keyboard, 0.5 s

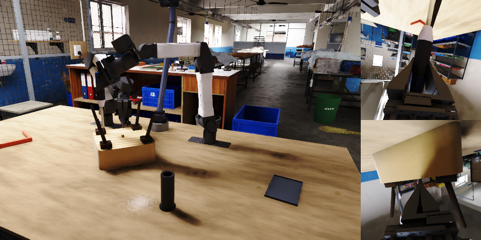R -251 369 1066, 15 38 -91, 99 0 16, 0. L -325 190 1014, -89 44 12, -14 0 -99, 33. Camera 1220, 0 30 95, 100 -2 0

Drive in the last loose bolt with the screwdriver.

L> d2 r33 w1 k1 j2 x10
